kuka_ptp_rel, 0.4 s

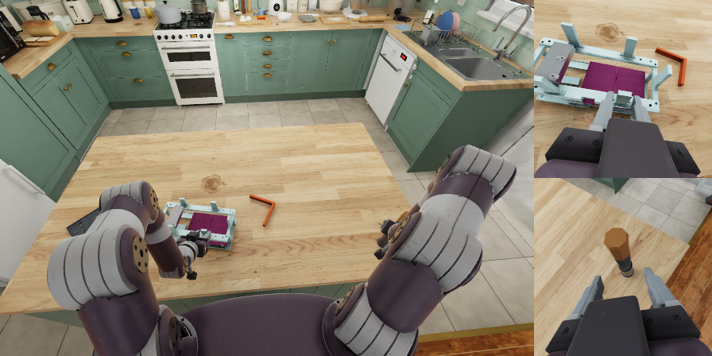R joints 47 45 20 118 -2 -43 0, 362 -502 185, 45 -45 -77, -71 -71 0, 74. L joints 13 36 66 91 -22 -62 -6, 435 200 130, 74 -16 -65, -22 -98 0, 33. Torso joints 822. Base. Camera 19 -8 934, 64 -6 -76, -9 -100 0

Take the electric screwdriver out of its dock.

R: PTP_REL {A1 0.04, A2 -0.01, A3 0.02, A4 0.02, A5 -0.05, A6 -0.04, A7 0.01}
L: PTP_REL {A1 0.82, A2 -2.13, A3 0.82, A4 2.43, A5 -0.47, A6 -0.98, A7 -0.69}
